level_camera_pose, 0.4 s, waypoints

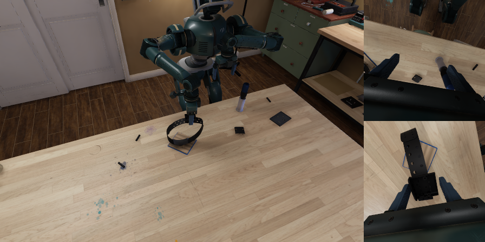R 43 745 740, 0 100 0, -8 0 100, 66. L 242 692 1033, 0 100 0, 93 0 37, 110. Base. Camera 1691, 0 72 69, 100 0 0
R511686435500600500492500600066 L561673508500600500593500537110 B500500500

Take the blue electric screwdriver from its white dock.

R514676437500600500477500597064 L585670514500600500589500545110
